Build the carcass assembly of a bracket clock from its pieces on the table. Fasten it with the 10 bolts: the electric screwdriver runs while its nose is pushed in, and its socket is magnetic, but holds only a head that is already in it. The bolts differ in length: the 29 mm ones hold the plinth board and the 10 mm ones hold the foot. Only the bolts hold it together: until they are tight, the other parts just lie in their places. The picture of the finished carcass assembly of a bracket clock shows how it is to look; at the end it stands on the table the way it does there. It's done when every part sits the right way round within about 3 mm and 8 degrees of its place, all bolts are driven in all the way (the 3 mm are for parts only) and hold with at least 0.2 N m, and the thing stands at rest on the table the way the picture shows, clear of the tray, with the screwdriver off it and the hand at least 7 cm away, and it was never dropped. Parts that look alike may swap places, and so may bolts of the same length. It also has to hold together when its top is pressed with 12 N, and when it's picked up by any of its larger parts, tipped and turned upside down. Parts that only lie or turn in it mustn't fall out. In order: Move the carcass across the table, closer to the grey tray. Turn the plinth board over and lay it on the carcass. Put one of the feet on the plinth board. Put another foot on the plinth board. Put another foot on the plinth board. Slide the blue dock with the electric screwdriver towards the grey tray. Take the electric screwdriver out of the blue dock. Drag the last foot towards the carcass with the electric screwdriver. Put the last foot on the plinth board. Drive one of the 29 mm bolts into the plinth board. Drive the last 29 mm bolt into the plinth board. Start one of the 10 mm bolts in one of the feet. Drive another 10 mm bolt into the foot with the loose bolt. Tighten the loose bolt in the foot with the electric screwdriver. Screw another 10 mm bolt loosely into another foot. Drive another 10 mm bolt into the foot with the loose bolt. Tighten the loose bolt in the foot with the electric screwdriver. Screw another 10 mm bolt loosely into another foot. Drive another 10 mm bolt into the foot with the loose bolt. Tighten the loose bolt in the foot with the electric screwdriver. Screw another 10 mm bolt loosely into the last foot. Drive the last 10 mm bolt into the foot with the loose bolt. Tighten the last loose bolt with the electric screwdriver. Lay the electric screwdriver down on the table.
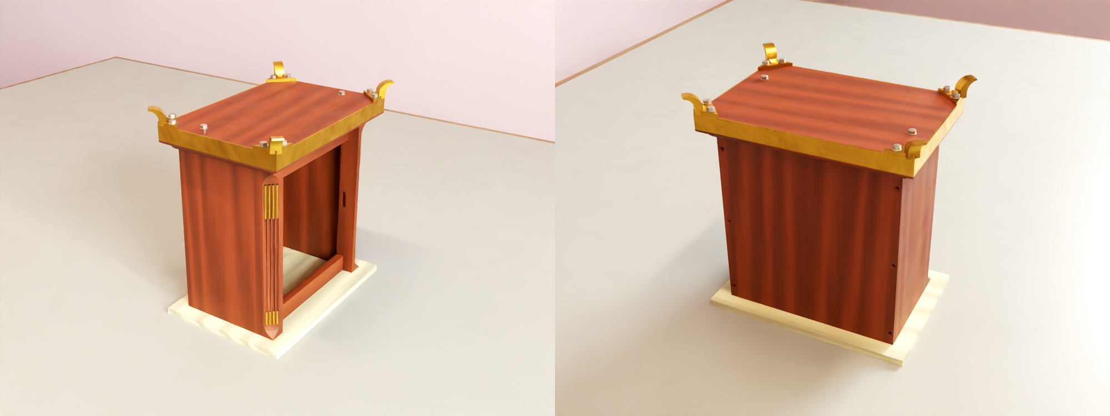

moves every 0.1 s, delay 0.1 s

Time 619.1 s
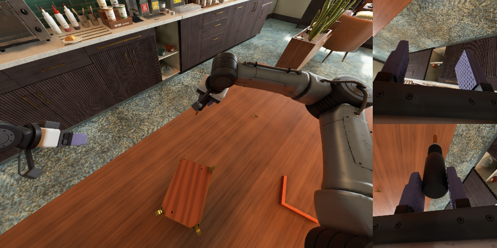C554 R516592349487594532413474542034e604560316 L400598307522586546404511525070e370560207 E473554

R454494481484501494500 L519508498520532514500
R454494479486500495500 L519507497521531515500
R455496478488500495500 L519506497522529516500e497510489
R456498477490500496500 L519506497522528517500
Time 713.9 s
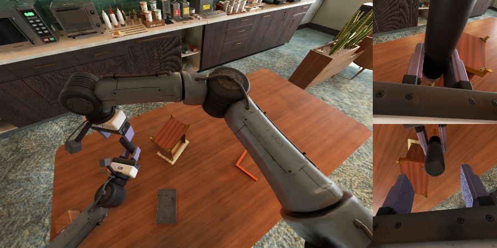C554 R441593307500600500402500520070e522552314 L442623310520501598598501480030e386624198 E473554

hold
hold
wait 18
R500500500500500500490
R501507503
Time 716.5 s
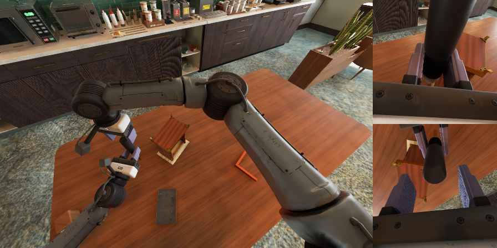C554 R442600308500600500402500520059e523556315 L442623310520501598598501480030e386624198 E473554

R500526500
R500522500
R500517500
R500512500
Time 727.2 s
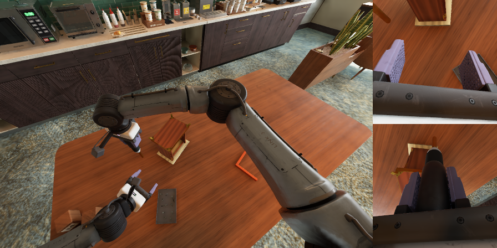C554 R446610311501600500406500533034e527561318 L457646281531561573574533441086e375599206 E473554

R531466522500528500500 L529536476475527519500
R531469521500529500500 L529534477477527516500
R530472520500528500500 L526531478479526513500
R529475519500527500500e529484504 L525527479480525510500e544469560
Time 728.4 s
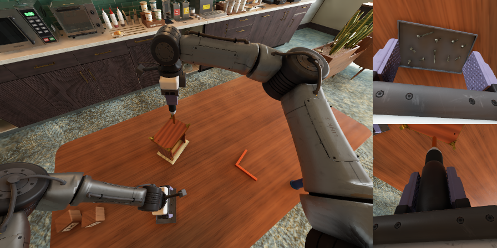C554 R488579339499600500511500599034e568545323 L477672263526597500504499400094e409569258 E473554

R510498507500510500500
R503498502500504500500
hold
hold
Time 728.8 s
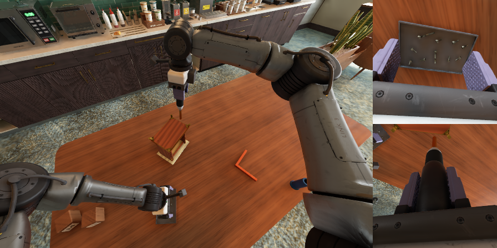C554 R494578342499600500529501596034e572545322 L478673263526597500504499400094e409569258 E473554

hold
hold
hold
R500499501
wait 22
L499500500500499502460
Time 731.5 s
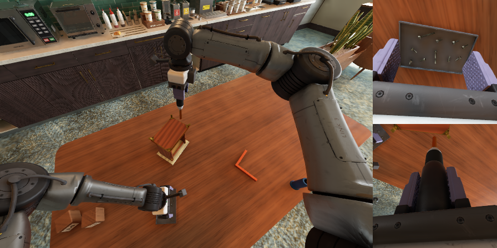C554 R494578343499600500529500596034e572545322 L478673263526597500504500400094e409569258 E473554

L495502498498497509460
L490505496497495518460
L485507496496492525500
L483507495496490529460
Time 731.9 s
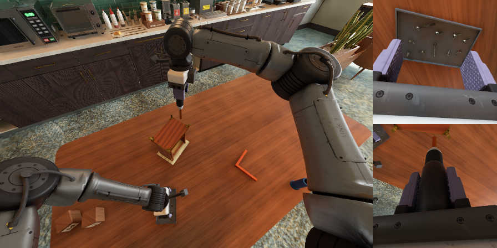C554 R494578343499600500529500596034e572545322 L475674262508600499510498400083e414568261 E473554

L484508495496491528460e536505516
Re500497499 L487509495498493523460e522518509
L492513496499496514460e509523503
L497515499500498505460e499523498
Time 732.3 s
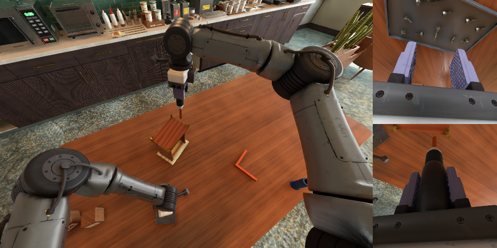C554 R494578343499600500529500596034e572544322 L468677260473596493522500403047e427570267 E473554

L499511500500500501467
hold
hold
L501500500
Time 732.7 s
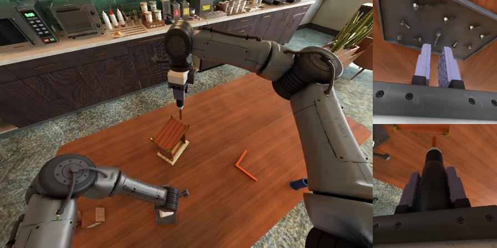C554 R494579343499600500529500596034e572544322 L468682260471595493523500403011e427577266 E473554

hold
hold
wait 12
L499503501
L499509501500501500500
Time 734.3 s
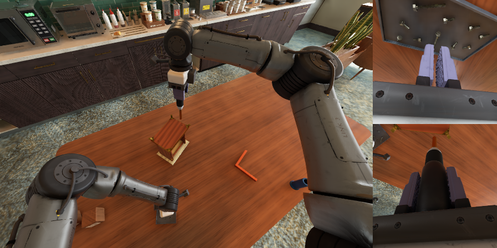C554 R494579343499600500529500596034e572544322 L468682260471596493523500403008e427577267 E473554

L499511500
L499509500
L499506501
L500506501
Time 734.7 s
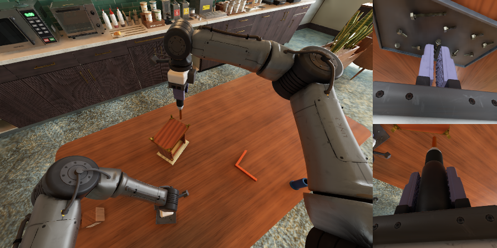C554 R494579343499600500529500596034e572544322 L468686260471595493522500402008e427580266 E473554

L500504500
L500502500
hold
hold
hold
L500501500
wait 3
L500501500500500500497
hold
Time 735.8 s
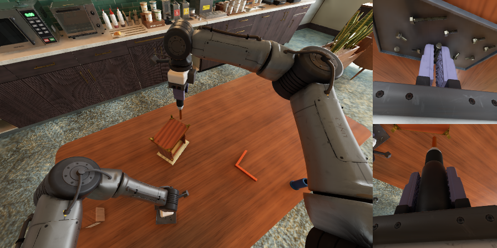C554 R494579343499600500529500596034e572544322 L468687260471596493522500402008e427581266 E473554

hold
hold
L500501501500500500497
hold
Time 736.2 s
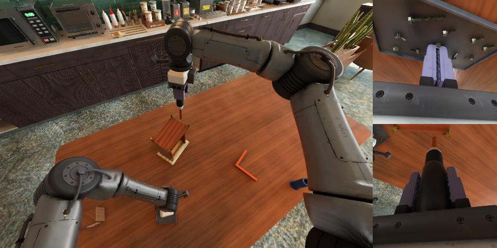C554 R494579343499600500529500596034e572544322 L468687260471596493522500402002e427581266 E473554

R500499500
L500501501500500500504
hold
hold
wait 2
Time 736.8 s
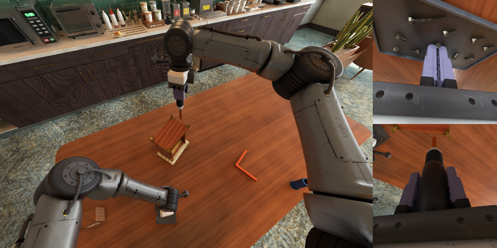C554 R494579342499600500529500596034e572544322 L468687260472596493521499402002e427581266 E473554

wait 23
L500501501500500501509
L500493501500500500500
L502483502501500499500
L512478508503499495500
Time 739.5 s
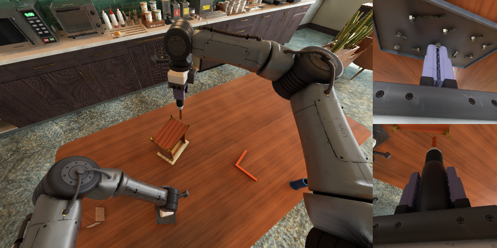C554 R494579342499600500529500596034e572544322 L468685260472596493521500402002e427580266 E473554

L526481515505497489500
L539483522507496484509
L544482527508495481500
L544480531509494480500
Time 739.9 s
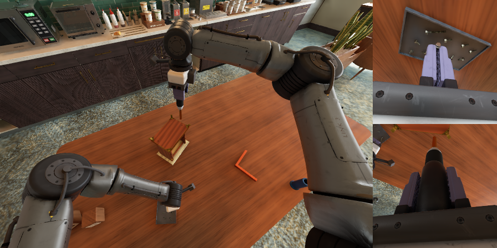C554 R494579342499600500529500596034e572544322 L480677267488599500526503403002e425576266 E473554

L542478533510494479500
L539475534510493479500
L535473536511492479500
L530471538511492479500
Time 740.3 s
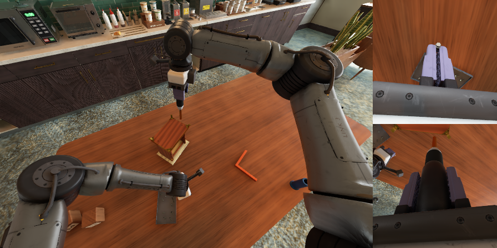C554 R494579342499600500529500596034e572544322 L498667281518597514537507407002e423576265 E473554

L526468541511492479500
L520466543511491480500
L514465544512490480500
L505464546513489480500e482521488
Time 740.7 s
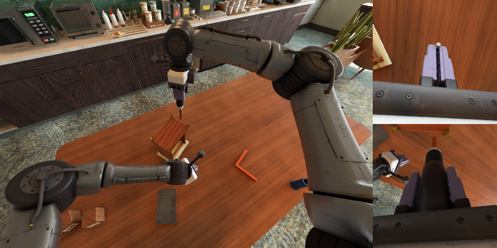C554 R494579342499600500529500596034e572544322 L508653298542585533550508414002e418579263 E473554

L498465545512488481500
L490466545512487482500
L483467545513487483500
L474471543513487484500
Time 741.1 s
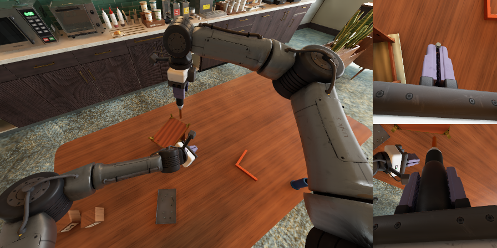C554 R494577342499600500529500596034e572543322 L507637317554564554567507426002e411585258 E473554

L468473540512487485500e485532479
L463478537512487486500
L459483534512487488500
L462488531511488490500
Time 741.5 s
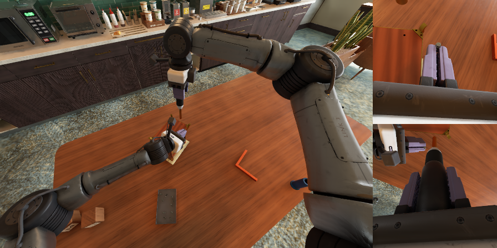C554 R494578342499600500529500596034e572544322 L493627333554541573580503440002e405597250 E473554

L469492528508490492500
L484496525505494495500
L500499522502497498500
L506500515
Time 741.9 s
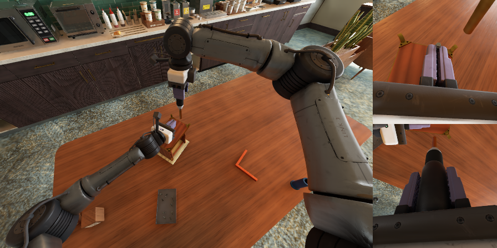C554 R494578342499600500529500596034e572544322 L483624345548528583586500450002e405606246 E473554

L504500506
hold
hold
hold
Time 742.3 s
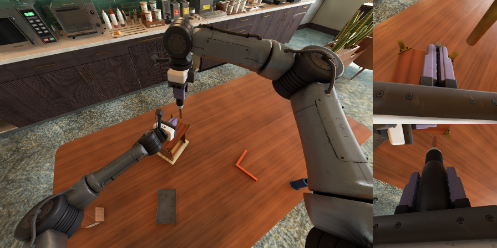C554 R494578342499600500529500596034e572544322 L484624347548529583587500450002e408605248 E473554

hold
hold
hold
hold
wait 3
